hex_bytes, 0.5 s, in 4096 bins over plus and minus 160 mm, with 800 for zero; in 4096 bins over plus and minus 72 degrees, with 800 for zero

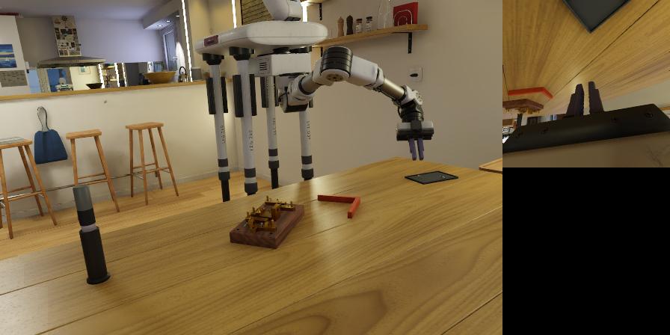R 531 292 1172, -13 75 -64, 98 0 -20, 10. Base. Camera 399, -2 24 97, 100 7 0

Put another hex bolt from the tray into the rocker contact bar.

B02BBD63D65E6D9672E7C800800800
